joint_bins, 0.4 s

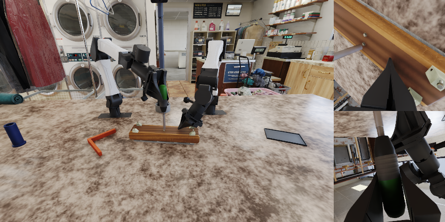R joints 47 -15 123 6 89 -1, 339 0 960, 61 68 -41, -74 67 0, 33. L joints 24 9 115 33 62 31, 335 69 822, 12 -56 -82, 2 83 -56, 0. Camera 922 -11 1167, -91 4 -41, 5 100 -1

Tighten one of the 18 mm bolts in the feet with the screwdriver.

129 122 122 128 128 128 77 128 128 128 128 128 128 0
